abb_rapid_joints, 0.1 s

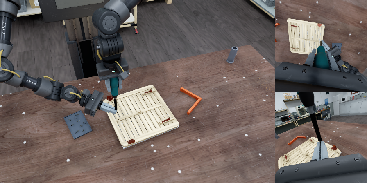R joints 54 23 -116 89 35 -12 -120, 535 30 153, 56 80 -22, 82 -58 0, 2. L joints 108 1 -118 85 -64 20 -5, 544 39 316, -1 0 -100, 1 -100 0, 34. Torso joints 856. Base. Camera 1189 -86 1007, -63 22 -74, 32 95 1
T_ROB_R: MoveAbsJ [53.8,23.2,-115.9,88.7,34.6,-11.7,-120.3], vmax, fine, tool0;
T_ROB_R: g_MoveTo 1.8;
T_ROB_L: MoveAbsJ [107.5,0.8,-117.6,85.1,-64.4,20.0,-4.8], vmax, fine, tool0;
T_ROB_L: g_MoveTo 34.4;
Set_torso [855.8];
Set_base [0.0,0.0,0.0];

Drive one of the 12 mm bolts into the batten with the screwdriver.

T_ROB_R: MoveAbsJ [53.7,23.2,-115.9,88.6,34.9,-11.5,-120.4], vmax, fine, tool0;
T_ROB_R: g_MoveTo 2.8;
T_ROB_L: MoveAbsJ [109.6,-0.4,-121.6,86.0,-59.9,21.9,-25.6], vmax, fine, tool0;
T_ROB_L: g_MoveTo 0.4;
Set_torso [856.9];
